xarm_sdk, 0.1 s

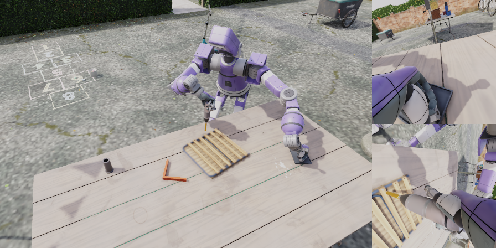R 556 50 224, 56 54 -63, -82 48 -32, 0, tips 71 93 79, 21 37 84, 5 38 73, -12 43 47. L 476 611 4, 11 29 -95, 93 -36 0, 0, tips 18 -41 105, 19 -54 107, 7 -45 64, -10 -43 57. Base. Camera 1595 383 1063, -69 -33 -64, -43 90 -1
right.set_servo_cartesian([555.8, 49.7, 223.9, -152.9, 45.0, -100.4])
right.set_gripper_position(0)
right.move_thumb(70.6, 92.9, 78.7)
right.move_index(21.0, 36.7, 83.6)
right.move_middle(4.7, 38.2, 72.7)
right.move_ring(-12.3, 42.6, 47.0)
left.set_servo_cartesian([475.9, 610.8, 3.8, -179.7, -17.8, 68.6])
left.set_gripper_position(0)
left.move_thumb(17.8, -40.8, 105.4)
left.move_index(18.9, -54.1, 107.0)
left.move_middle(6.7, -44.8, 63.6)
left.move_ring(-10.0, -42.7, 56.8)
base.move(0.0, 0.0, 0.0)

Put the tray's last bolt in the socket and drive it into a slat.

right.set_servo_cartesian([555.1, 49.4, 225.0, -153.1, 44.7, -100.5])
right.move_thumb(64.6, 95.4, 80.7)
right.move_index(21.0, 35.6, 78.2)
right.move_middle(5.4, 39.3, 65.8)
right.move_ring(-13.1, 45.3, 46.4)
left.set_servo_cartesian([475.9, 610.8, 18.8, -179.8, -17.8, 68.7])
left.move_thumb(18.0, -42.6, 104.9)
left.move_index(19.0, -53.1, 106.7)
left.move_middle(6.7, -43.8, 66.1)
left.move_ring(-10.0, -41.7, 59.0)
